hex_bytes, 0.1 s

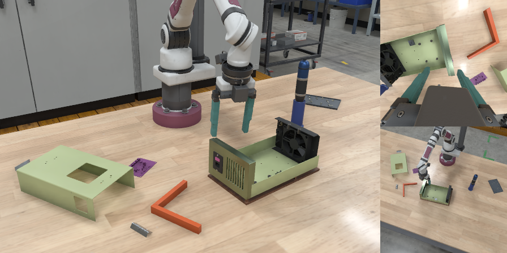R 96 431 865, -5 99 12, -96 -1 -28, 71. Camera 583, 0 44 90, 100 0 0

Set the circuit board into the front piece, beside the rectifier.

7BC9148088208348A01D6
